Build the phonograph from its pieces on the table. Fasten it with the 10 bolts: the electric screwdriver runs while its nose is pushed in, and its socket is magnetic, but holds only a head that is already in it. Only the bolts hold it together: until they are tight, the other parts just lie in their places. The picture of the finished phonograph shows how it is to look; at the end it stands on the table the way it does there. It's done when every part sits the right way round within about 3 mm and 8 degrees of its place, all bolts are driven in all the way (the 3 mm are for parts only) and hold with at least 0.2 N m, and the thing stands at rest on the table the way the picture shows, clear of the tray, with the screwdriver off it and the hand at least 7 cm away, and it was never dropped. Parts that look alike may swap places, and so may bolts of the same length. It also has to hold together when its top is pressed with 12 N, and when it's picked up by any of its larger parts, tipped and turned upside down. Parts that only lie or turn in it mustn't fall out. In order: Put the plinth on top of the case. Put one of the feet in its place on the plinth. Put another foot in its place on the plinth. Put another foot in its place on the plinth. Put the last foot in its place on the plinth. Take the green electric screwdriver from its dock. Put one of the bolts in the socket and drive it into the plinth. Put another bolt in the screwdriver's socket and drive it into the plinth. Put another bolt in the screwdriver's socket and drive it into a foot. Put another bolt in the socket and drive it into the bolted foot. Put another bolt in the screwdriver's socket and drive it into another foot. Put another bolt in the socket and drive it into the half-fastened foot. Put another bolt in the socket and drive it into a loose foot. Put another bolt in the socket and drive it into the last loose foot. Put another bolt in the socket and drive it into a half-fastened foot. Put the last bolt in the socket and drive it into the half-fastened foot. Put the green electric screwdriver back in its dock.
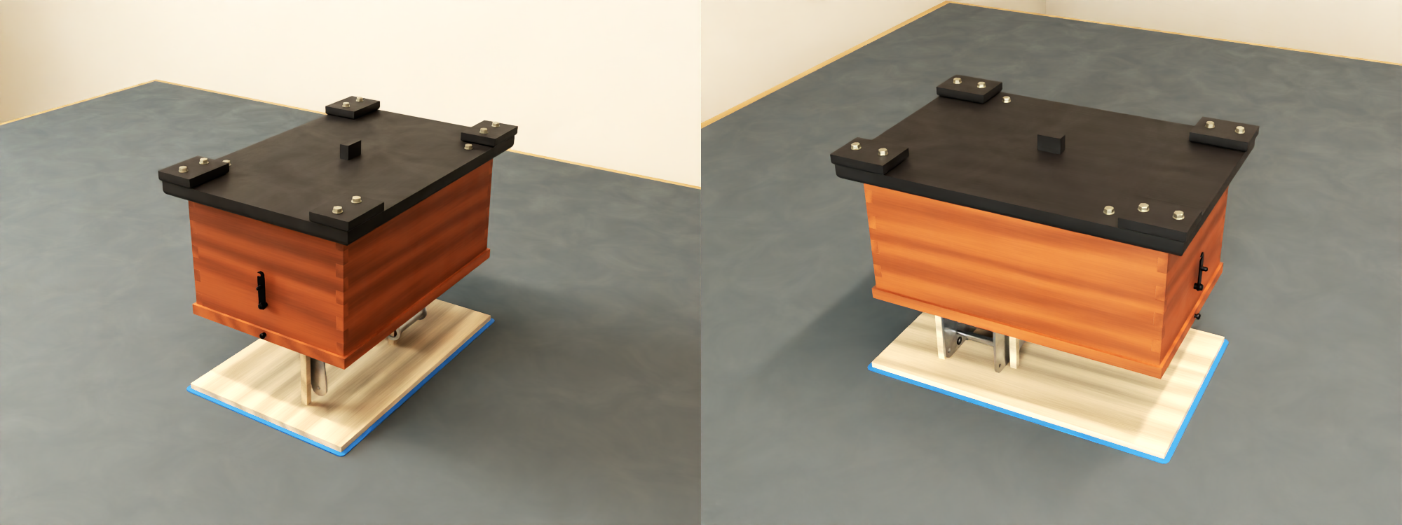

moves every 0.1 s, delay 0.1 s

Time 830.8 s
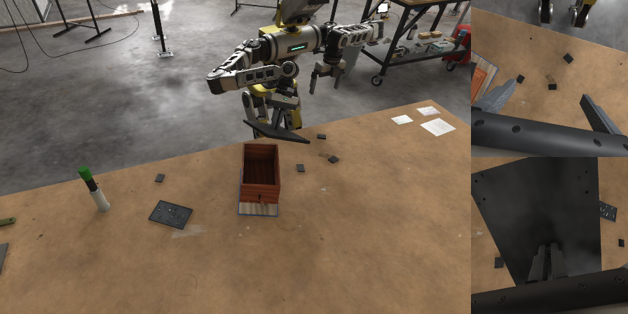C545 R536676462478585452406468486007e485652508 L593667513500600500594500533110e648623562

R516499498500497501500e511496494 L510499503500497500500 B500500461
R517499497500497500500 L512500504500497500500 B500500469
R519499496500497500500 L513501504500496500500 B500500479
R520500496500496500500 L514501504500496500500 B500500488
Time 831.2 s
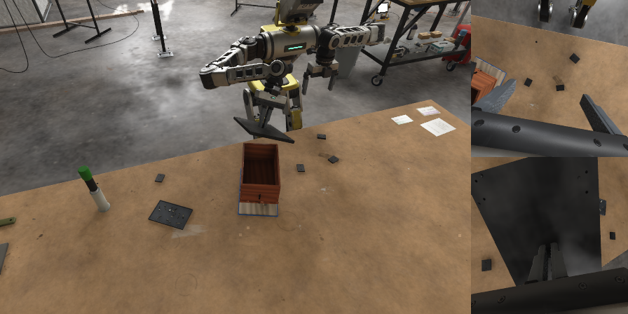C545 R526676464475585454406468492007e477651516 L587667512500600500596500527110e646622553

R522499495499495500500 L514500503500496500500
R519498496499496500500 L512499503500497500500
R514498498 L509499503500497500500
R507499499500499500500 L505500502
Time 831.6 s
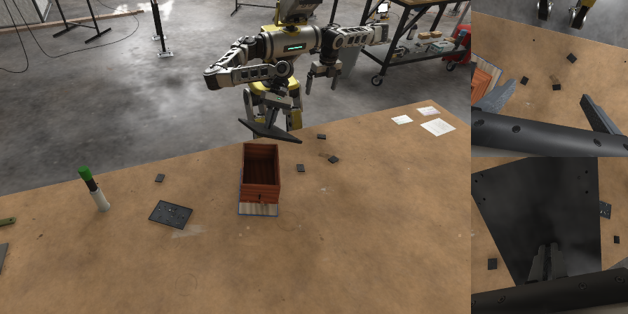C545 R533676463477585452406467488007e481651514 L591667513500600500595500531110e650623553

R503499500 L502500501
R501499500
hold
hold
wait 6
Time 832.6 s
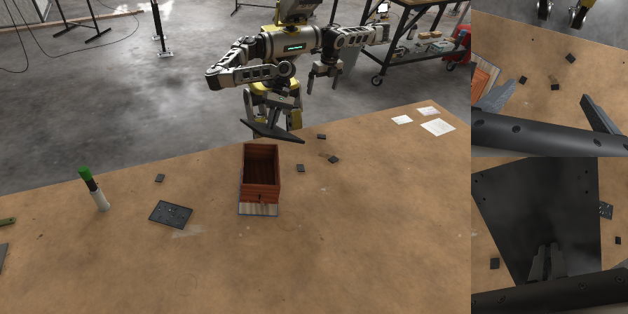C545 R535676463477585452406468487007e483651513 L592667513500600500595500532110e651623554

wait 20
R499501497501501499500
R496504490504502497500e498495501
R493508483509505493500 Le500500500
R490512476514508488500e505498498
